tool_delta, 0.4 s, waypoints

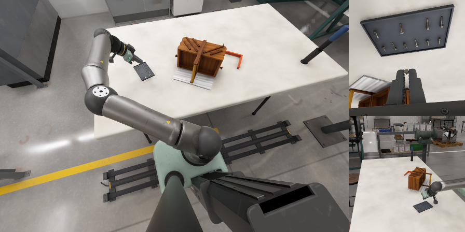R -212 530 608, 53 81 26, -45 0 89, 6. Base. Camera 621, 0 91 40, 100 0 0

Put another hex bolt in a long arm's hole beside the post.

R407451497519533536494 B500500500
